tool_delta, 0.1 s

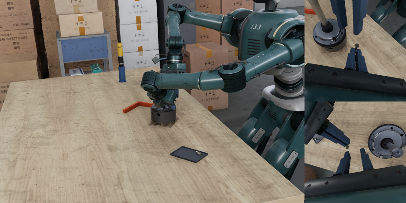R 61 506 1569, -8 94 -34, -52 25 82, 27. L 49 545 1516, 38 70 61, 80 8 -59, 4. Base. Camera 660, -2 32 95, 100 6 0

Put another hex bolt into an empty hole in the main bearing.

R500500500500500500497 L516485507501510489496 B500500500
